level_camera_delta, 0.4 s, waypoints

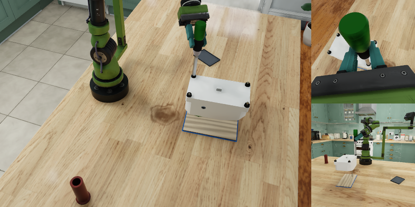R 142 560 783, 15 56 -81, -98 0 -18, 30. Camera 904, 0 74 67, 100 0 0

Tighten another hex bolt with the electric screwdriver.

R500505499501500500470
